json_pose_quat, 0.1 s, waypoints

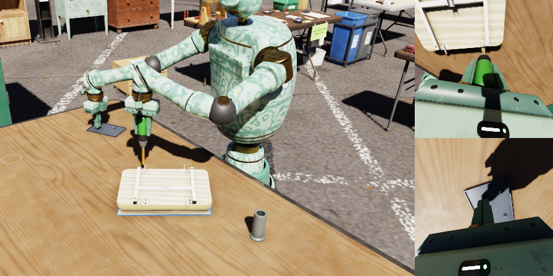R 599 -311 27, 0 0 -100, -78 -62 0, 0. L 541 133 193, 0 -1 -100, 76 -65 1, 33. Base. Camera 963 1350 849, -43 -77 -47, -89 46 6
{"right": {"position": [0.599, -0.311, 0.027], "rotation": [0.002, -0.901, 0.435, 0.001], "gripper": 0.000}, "left": {"position": [0.541, 0.133, 0.193], "rotation": [0.003, 0.907, 0.420, 0.000], "gripper": 0.033}, "base": [0.000, 0.000, 0.000]}

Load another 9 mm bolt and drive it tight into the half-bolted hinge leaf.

{"right": {"position": [0.599, -0.311, 0.023], "rotation": [-0.002, -0.898, 0.441, 0.000], "gripper": 0.005}, "left": {"rotation": [0.001, 0.908, 0.419, -0.003], "gripper": 0.023}}
